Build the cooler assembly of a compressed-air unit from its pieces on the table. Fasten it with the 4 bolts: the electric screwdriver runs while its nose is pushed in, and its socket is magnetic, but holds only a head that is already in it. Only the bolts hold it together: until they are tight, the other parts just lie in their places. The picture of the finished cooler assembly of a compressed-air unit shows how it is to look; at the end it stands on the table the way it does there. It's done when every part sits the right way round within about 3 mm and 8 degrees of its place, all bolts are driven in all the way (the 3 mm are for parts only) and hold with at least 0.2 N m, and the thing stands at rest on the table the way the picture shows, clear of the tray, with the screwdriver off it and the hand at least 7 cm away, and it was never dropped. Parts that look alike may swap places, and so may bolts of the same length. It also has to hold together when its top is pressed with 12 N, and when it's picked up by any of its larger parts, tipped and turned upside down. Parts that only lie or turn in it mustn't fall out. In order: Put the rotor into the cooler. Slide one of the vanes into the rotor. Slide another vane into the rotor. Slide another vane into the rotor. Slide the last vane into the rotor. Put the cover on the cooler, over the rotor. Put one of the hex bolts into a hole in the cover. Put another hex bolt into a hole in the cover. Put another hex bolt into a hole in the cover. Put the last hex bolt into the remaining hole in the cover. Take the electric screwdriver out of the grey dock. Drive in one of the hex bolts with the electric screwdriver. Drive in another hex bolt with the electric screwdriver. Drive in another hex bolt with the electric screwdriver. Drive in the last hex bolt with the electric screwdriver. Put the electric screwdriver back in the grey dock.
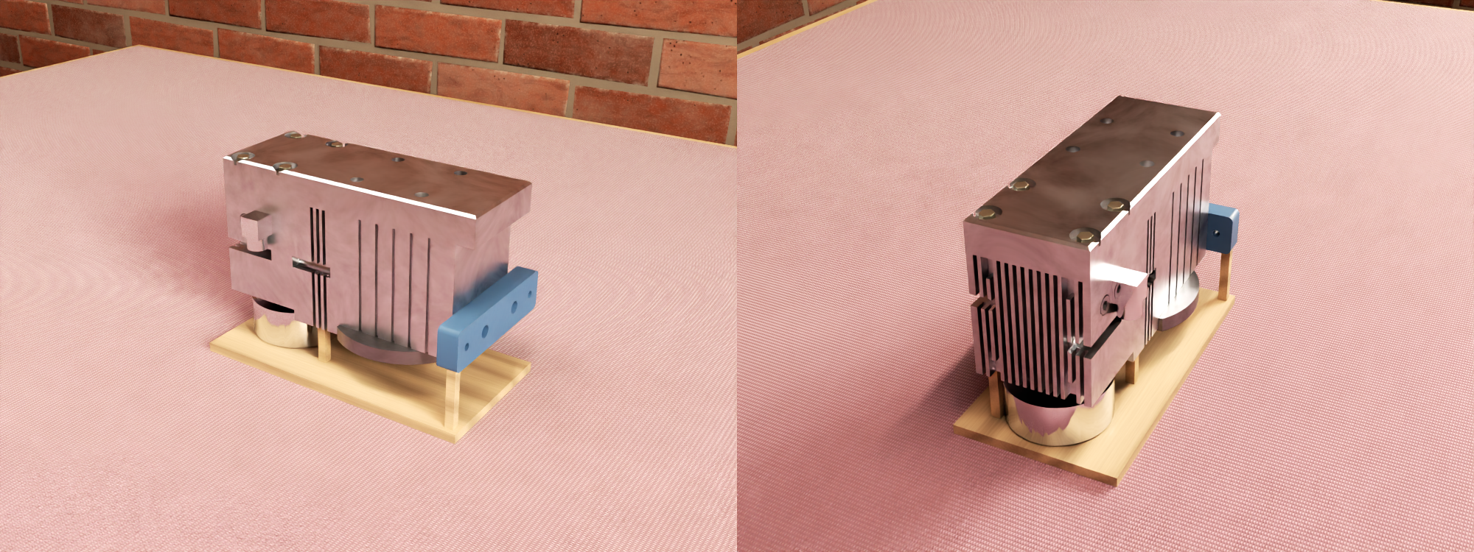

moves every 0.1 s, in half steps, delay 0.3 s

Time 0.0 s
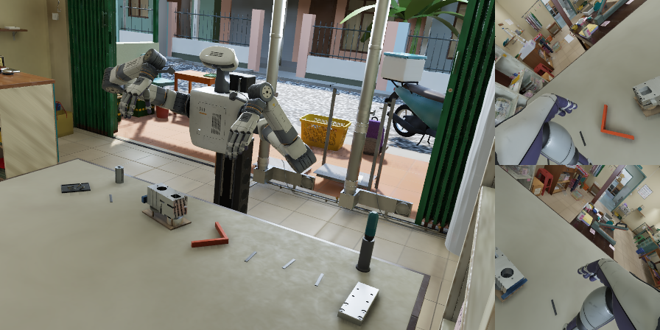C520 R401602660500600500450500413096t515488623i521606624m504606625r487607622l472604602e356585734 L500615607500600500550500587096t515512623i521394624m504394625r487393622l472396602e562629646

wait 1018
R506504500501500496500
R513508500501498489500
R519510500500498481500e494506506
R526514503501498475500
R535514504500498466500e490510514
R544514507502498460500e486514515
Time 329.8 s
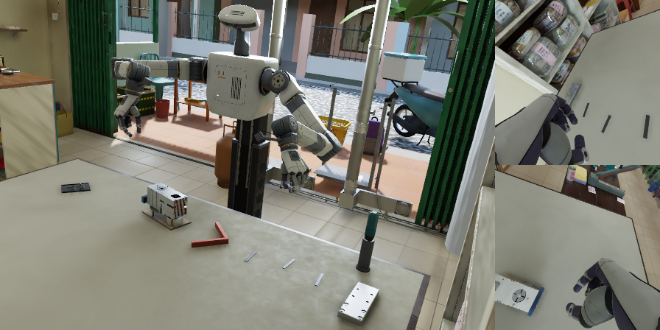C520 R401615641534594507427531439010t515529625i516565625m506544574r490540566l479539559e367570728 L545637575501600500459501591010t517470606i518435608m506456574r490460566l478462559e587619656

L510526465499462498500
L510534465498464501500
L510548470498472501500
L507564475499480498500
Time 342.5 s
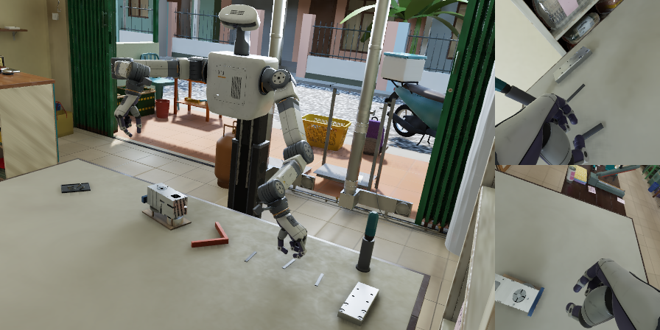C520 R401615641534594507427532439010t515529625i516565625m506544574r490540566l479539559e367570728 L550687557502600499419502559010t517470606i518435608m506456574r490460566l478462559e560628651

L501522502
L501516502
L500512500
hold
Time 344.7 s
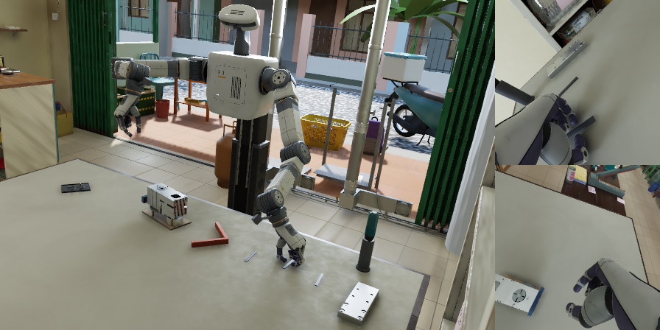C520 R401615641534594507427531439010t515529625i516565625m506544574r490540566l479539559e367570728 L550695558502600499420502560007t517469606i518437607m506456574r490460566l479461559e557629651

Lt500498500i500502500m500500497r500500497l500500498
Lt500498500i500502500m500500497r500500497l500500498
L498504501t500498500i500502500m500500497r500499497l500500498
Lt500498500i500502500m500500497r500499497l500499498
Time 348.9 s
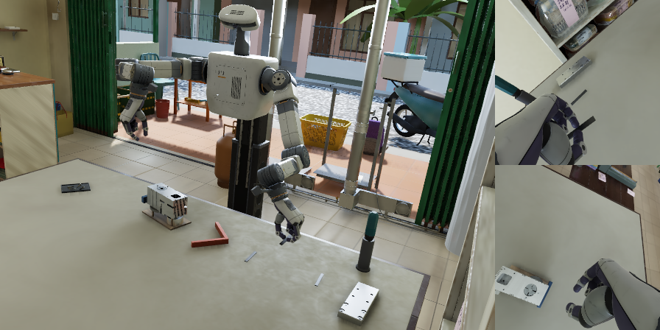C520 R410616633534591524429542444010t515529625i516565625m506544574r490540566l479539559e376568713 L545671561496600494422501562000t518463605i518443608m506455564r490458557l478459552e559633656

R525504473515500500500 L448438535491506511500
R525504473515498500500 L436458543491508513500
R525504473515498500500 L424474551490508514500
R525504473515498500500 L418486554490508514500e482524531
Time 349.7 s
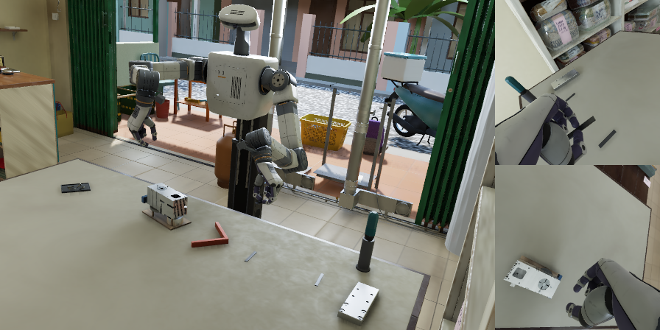C520 R421617622535582545430555454010t515529625i516565625m506544574r490540566l479539559e398567692 L519648578477595480429498570000t518463605i518443608m506455564r490458557l478459552e557640665

R514516504504500501500 L411494557490508516500e470520532
R511518509 L409492559490508516500
R509518510 L413490558488508514500
R507516508 L415492557488510514500e471516534
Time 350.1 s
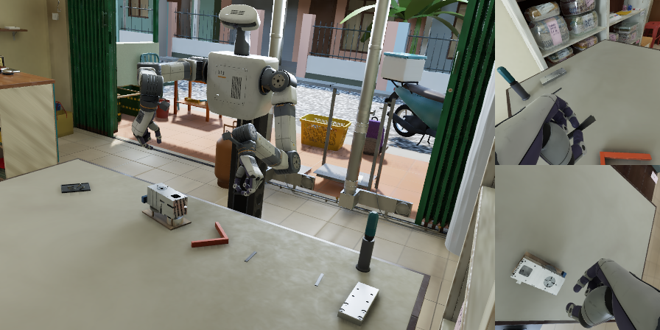C520 R425619620534579550430557457010t515529625i516565625m506544574r490540566l479539559e405568688 L501647589466591474433497574000t518463606i519443608m506455564r490458557l478459552e550645673

R504510507 L415494557490510514500e488508516
R504506505 L413496558490508514500e492504509
L413494556488508514500e493498496
L412492554488508514500e485500498
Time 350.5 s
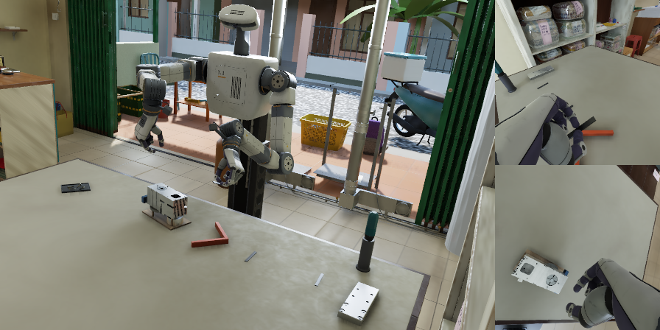C520 R427622622534580550430557457010t515529625i516565625m506544574r490540566l479539559e404570689 L485645599457585470438497578000t518463606i519443608m506455564r490458557l478459552e546647678

L412492554490508514500e484496488
L411494559490510516500e481494485
L415494557490508514500e481492481
L418494554490508514500
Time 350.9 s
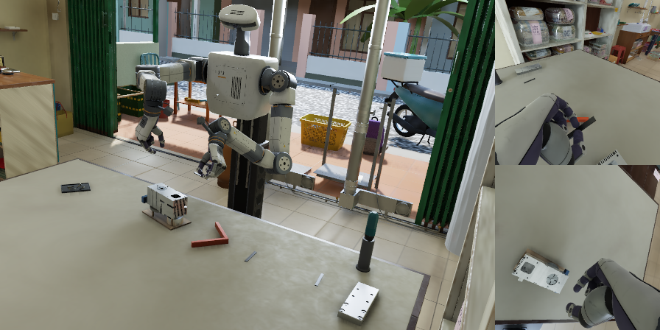C520 R427623623534579550430557457010t515529625i516565625m506544574r490540566l479539559e403570689 L466643611448578465442498582000t518463606i519443608m506455564r490458557l478459552e543648678

L424494546490508514500e464500507
L435496541493508511500i501504497
L452496529494506508500
L472498519t500498499
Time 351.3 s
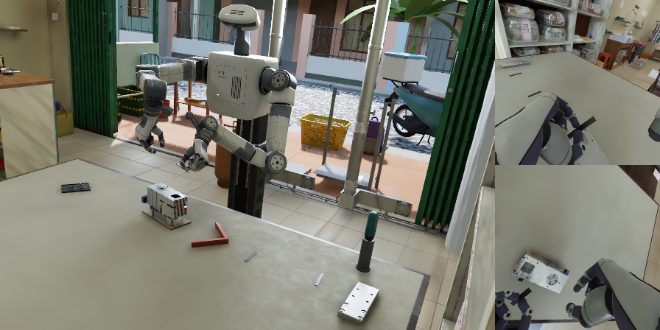C520 R427623622534579550430557457010t515529625i516565625m506544574r490540566l479539559e403570689 L448642622439569463447499585000t518463606i519443608m506455564r490458557l478459552e538647676

L488500508
L497500503i500503498
Lt500497499
hold
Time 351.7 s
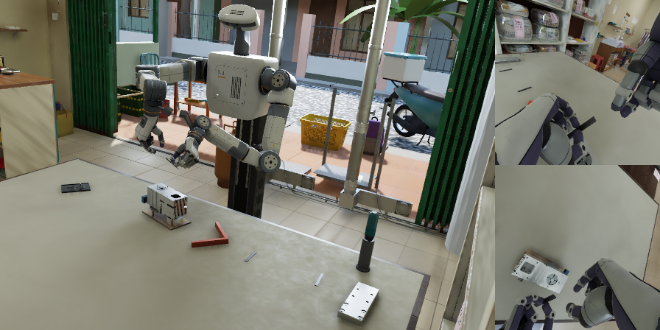C520 R427623623534579550430557457010t515529625i516565625m506544574r490540566l479539559e403570689 L439641628434565462450500586000t518463606i519443607m506455564r490458557l478459552e532647679

hold
L500500500498500501500
hold
hold
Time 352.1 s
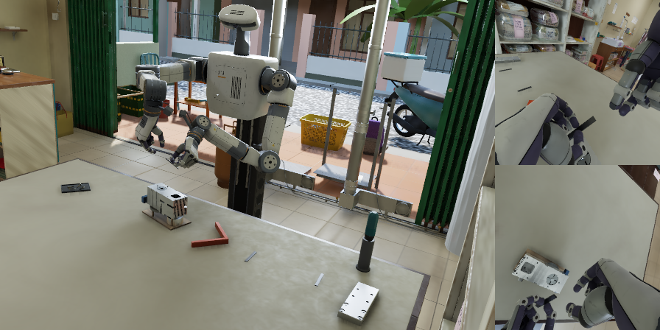C520 R427623623534579550430557457010t515529625i516565625m506544574r490540566l479539559e403570689 L439641628434565462450499586000t518464606i519443607m506455564r490458557l478459552e532647679

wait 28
Lt500496498
hold
hold
hold
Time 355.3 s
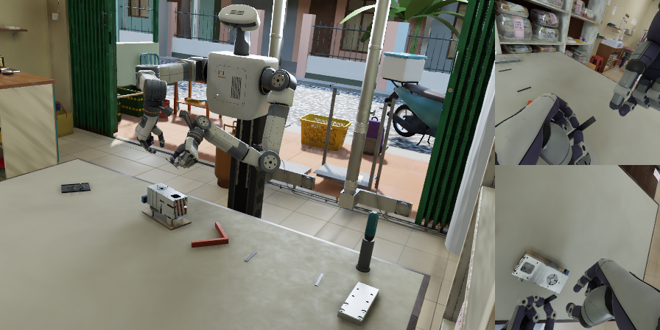C520 R427623623534579550430557457010t515529625i516565625m506544574r490540566l479539559e403570689 L439641628434565462450500586000t518464606i519443607m506455564r490458557l478459552e532647679

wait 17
Li500503499
hold
hold
hold
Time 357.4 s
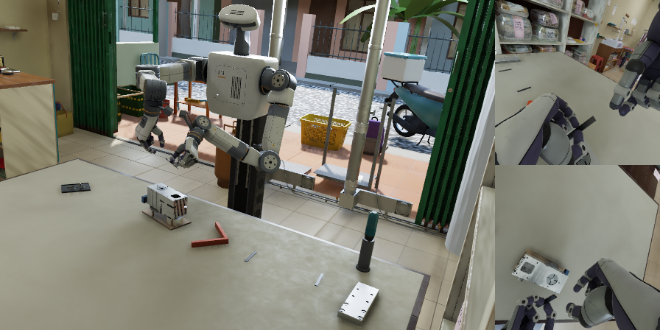C520 R427623623534579550430557457010t515529625i516565625m506544574r490540566l479539559e403570689 L439641628434565462450500586000t518463606i519443607m506455564r490458557l478459552e532647679

Li501504498
hold
hold
hold
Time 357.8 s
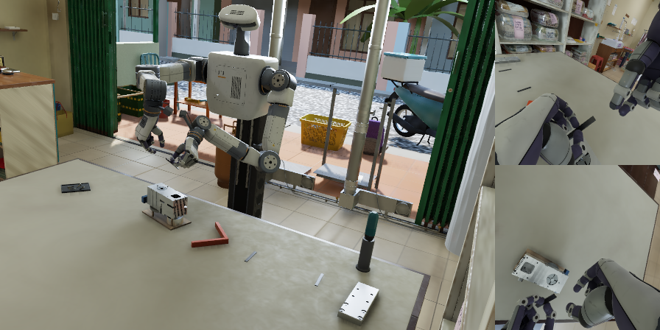C520 R427623623534579550430557457010t515529625i516565625m506544574r490540566l479539559e403570689 L439641628434565462450500586000t518463606i518443608m506455564r490458557l478459552e532647679

hold
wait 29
Lt500497499
hold
hold
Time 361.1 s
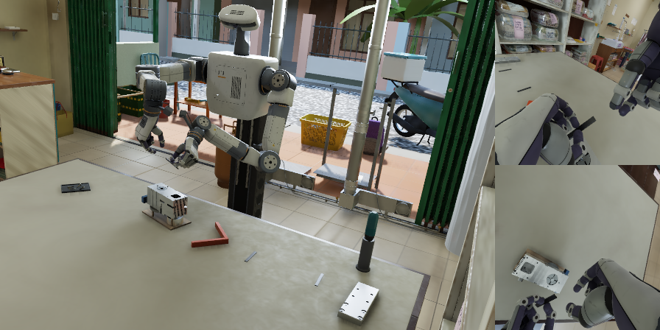C520 R427623623534579550430557457010t515529625i516565625m506544574r490540566l479539559e403570689 L439641628434565462450500586000t518463606i519443608m506455564r490458557l478459552e532647679

hold
hold
hold
hold
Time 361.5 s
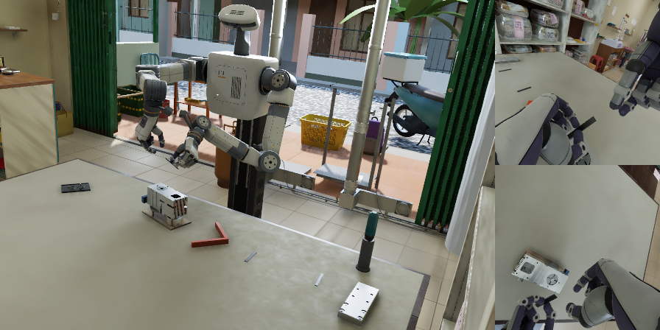C520 R427623623534579550430557457010t515529625i516565625m506544574r490540566l479539559e403570689 L439641628434565462450500586000t518463606i519443607m506455564r490458557l478459552e532647679

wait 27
Lt501496499
hold
hold
hold
hold
hold
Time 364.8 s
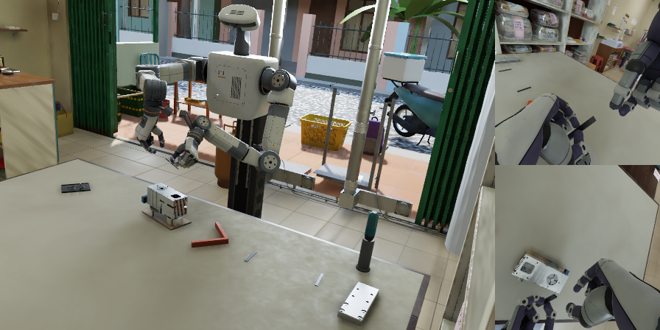C520 R427623623534579550430557457010t515529625i516565625m506544574r490540566l479539559e403570689 L439641628434565462450500586000t518463607i519443608m506455564r490458557l478459552e532647679

hold
hold
hold
Lt500496498
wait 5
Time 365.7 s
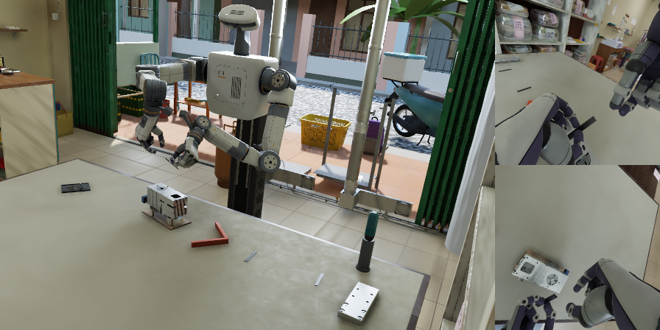C520 R427623623534579550430557457010t515529625i516565625m506544574r490540566l479539559e403570689 L439641628434565462450500586000t518463607i519443608m506455564r490458557l478459552e532647679

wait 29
Lt501496497
hold
hold
hold
hold
hold
hold
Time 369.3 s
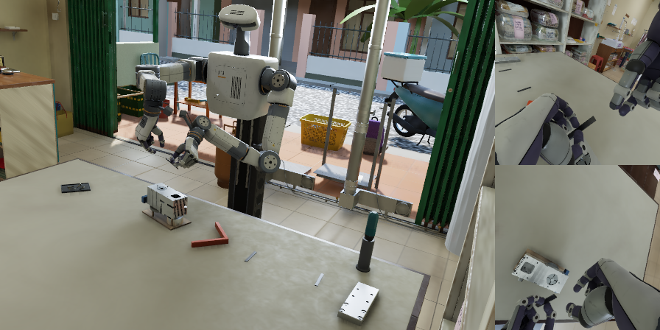C520 R427623623534579550430557457010t515529625i516565625m506544574r490540566l479539559e403570689 L439641628434565462450500586000t519463606i519443608m506455564r490458557l478459552e532647679

Lt500496498
hold
hold
hold
hold
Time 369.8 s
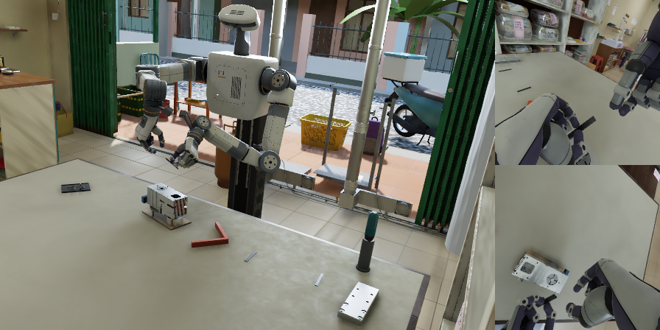C520 R427623623534579550430557457010t515529625i516565625m506544574r490540566l479539559e403570689 L439641628434565462450500586000t518463606i519443608m506455564r490458557l478459552e532647679

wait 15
R502502499
R504506499501498498500
R510514499505496496500
R515522500511494495500
R519528500513494494500t500501500
R521532502512494492500t500506499i500496499m500500499r500500499
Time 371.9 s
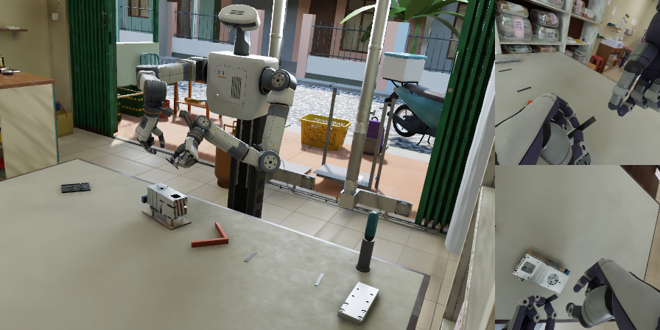C520 R428624623535578552432559457010t515529625i516565625m506544574r490540566l479539559e405571688 L439641628434565462450500586000t518463606i519443608m506455564r490458557l478459552e532647679

R522532504510494493500t501510498i501492498m500500497r500500497l500500497
R520526504507494496500l501500497
R516522505i500495499m500500497r500500497
R514518506502498499500t500503499i500497499m500500497r500500497l501501498
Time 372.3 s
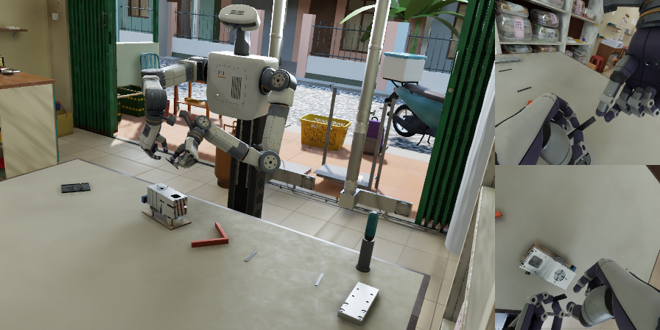C520 R432629623536572559436565459006t515532624i516562625m506544573r490540566l479539559e410574686 L439641628434565462450500586000t518463606i519443608m506455564r490458557l478459552e532647679

R511514507m500500497l500500498
R508508506i500498500m500500497r500500497l500500498 Lt501496499
R505506503m500500497r500500497l500500498
Rt499502500m500500497l500501498
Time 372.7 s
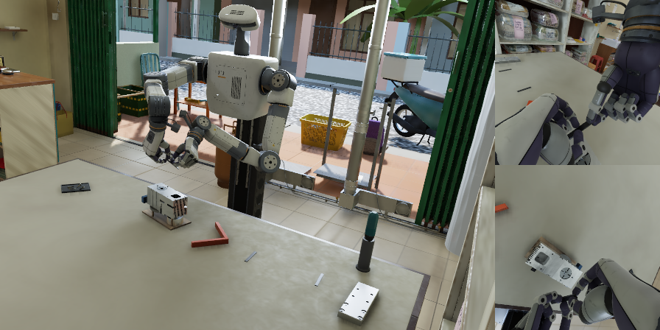C520 R435634625536570562438567460000t516539622i516556623m506544569r490540561l479540555e413577685 L439641628434565462450500586000t518463606i519443608m506455564r490458557l478459552e532647679

Ri500498500m500500497r500501498l500501498
Rt500503500m500500497r500501498
Rt501503499i501497499m500501498l500501499
Rt501504499i501496499r500501499l500501499
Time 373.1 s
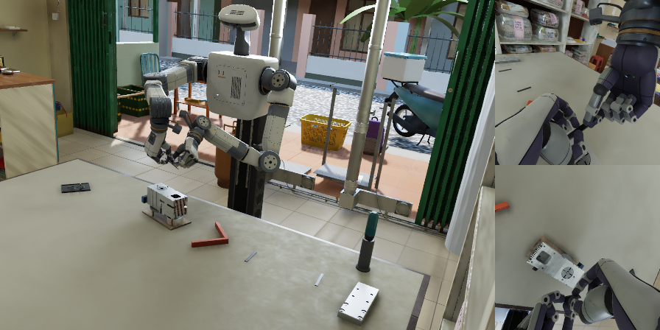C520 R436634625536570562438567460000t516540623i516555624m506544565r490540558l479540553e412578685 L439641628434565462450500586000t518463607i519443608m506455564r490458557l478459552e532647679

hold
Rr499501499
Rr499501499
Ri500496498r500501499
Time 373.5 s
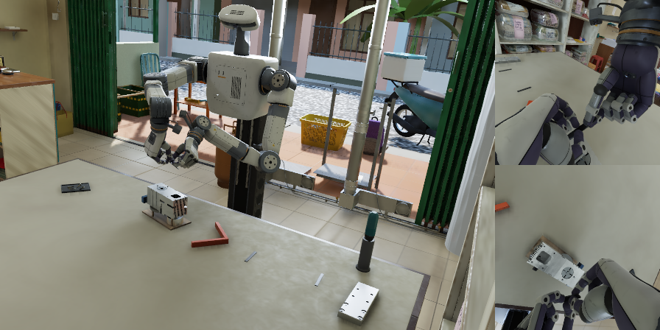C520 R436634625536570562438567460000t516540623i517555624m506545563r490541557l478541551e412578685 L439641628434565462450500586000t518463607i519443608m506455564r490458557l478459552e532647679

Rr500501499
Rm500500499
hold
Rr500501500
Rt501505499i501496499
Rt501507498i501494498 Lt500498499i500502499
Ri501493498 Lt500501500i500499500
Lt500503500i500497500
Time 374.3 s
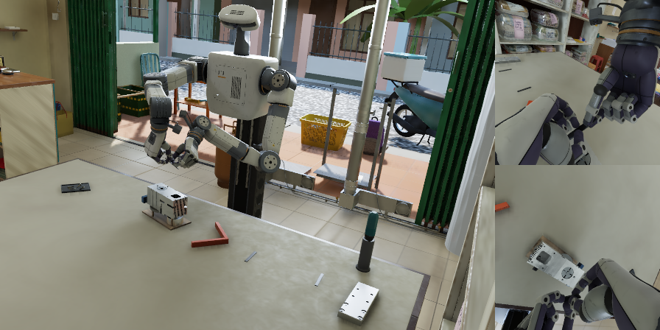C520 R436634625536570562438567460000t516540623i516555624m506545562r490543556l478542551e412578685 L439641628434565462450500586000t518463607i519443608m506455564r490458557l478459552e532647679

Lt500505501i500495500
Ri501492497 Lt500508501i499492500m500501503r500501502l500501502
Rt501507498 Lm500500506r500501504l501502503
Lt499504500m500501507l501502505
